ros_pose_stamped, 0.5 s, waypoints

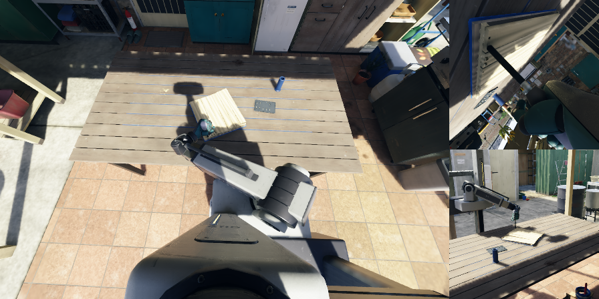R 431 233 145, 18 -98 -3, 97 18 -17, 0, tips 35 65 102, 19 32 74, 5 29 74, -8 26 69, -20 27 70. Base. Camera 9 174 884, 36 1 -93, 3 -100 0
pose: {position: {x: 0.4309, y: 0.2333, z: 0.1450}, orientation: {x: 0.412, y: 0.589, z: -0.489, w: 0.494}}
gripper: {position: 0.0000}
thumb: {thumb_x: 0.0355, thumb_y: 0.0654, thumb_z: 0.1016}
index: {index_x: 0.0185, index_y: 0.0323, index_z: 0.0742}
middle: {middle_x: 0.0053, middle_y: 0.0288, middle_z: 0.0735}
ring: {ring_x: -0.0085, ring_y: 0.0257, ring_z: 0.0692}
little: {little_x: -0.0198, little_y: 0.0271, little_z: 0.0700}
base: {forward: 0.0000, left: 0.0000, turn_left: 0.000}

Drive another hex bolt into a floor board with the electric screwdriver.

pose: {position: {x: 0.4295, y: 0.2298, z: 0.1446}, orientation: {x: 0.424, y: 0.594, z: -0.476, w: 0.491}}
thumb: {thumb_x: 0.0342, thumb_y: 0.0690, thumb_z: 0.0997}
index: {index_x: 0.0190, index_y: 0.0315, index_z: 0.0728}
middle: {middle_x: 0.0054, middle_y: 0.0288, middle_z: 0.0734}
ring: {ring_x: -0.0084, ring_y: 0.0287, ring_z: 0.0531}
little: {little_x: -0.0166, little_y: 0.0272, little_z: 0.0510}
base: {forward: 0.0000, left: -0.0001, turn_left: 0.000}
